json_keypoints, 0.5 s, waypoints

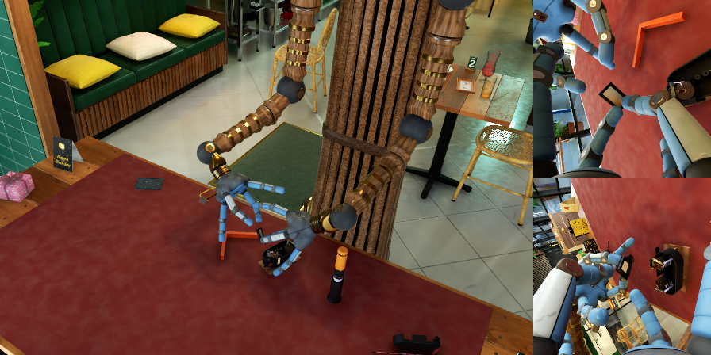R 577 -133 204, 25 82 -51, -90 -1 -44, 42, tips 0 -31 179, 146 0 158, 0 31 179, -146 0 158. L 597 -67 167, 24 -80 -55, -91 1 -42, 5, tips 0 13 177, 115 0 177, 0 -12 176, -116 0 177. Base. Camera 1633 504 1267, -71 -40 -58, -51 86 4
{"right": {"points": [547.3, -231.5, 265.8, 604.5, -132.7, 217.9, 548.8, -133.0, 190.7], "thumb": [0.0, -31.0, 178.6], "index": [145.6, -0.1, 157.9], "middle": [0.2, 30.7, 178.5], "ring": [-145.9, -0.2, 157.6]}, "left": {"points": [568.8, 29.7, 232.0, 586.0, -66.6, 161.4, 608.7, -66.9, 171.8], "thumb": [0.0, 12.7, 176.5], "index": [115.3, 0.2, 176.7], "middle": [0.5, -11.9, 175.8], "ring": [-115.9, 0.2, 177.2]}, "base": [0.0, 0.0, 0.000]}

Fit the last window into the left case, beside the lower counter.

{"right": {"points": [561.0, -209.2, 242.8, 616.4, -108.5, 196.4, 560.6, -109.4, 169.3], "index": [145.9, -0.1, 157.6], "ring": [-145.8, -0.2, 157.7]}, "left": {"points": [568.2, 29.3, 232.5, 587.7, -67.0, 162.9, 605.8, -67.3, 171.2], "thumb": [0.0, 8.2, 173.9], "index": [115.4, 0.3, 176.7], "middle": [0.5, -5.2, 172.0], "ring": [-115.6, 0.2, 177.4]}, "base": [-0.1, -0.2, 0.000]}
